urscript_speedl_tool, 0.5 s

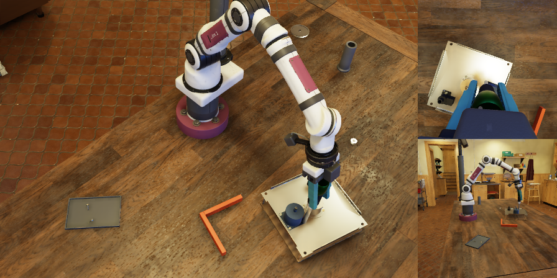R 282 931 535, 15 97 -18, -76 0 -65, 34. Camera 1880, 1 79 61, 100 -2 0

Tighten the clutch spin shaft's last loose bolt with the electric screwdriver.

speedl(in_tool([0.019, -0.012, -0.029, 0.00, 0.00, 0.00]), a=5)
rq_move(178)
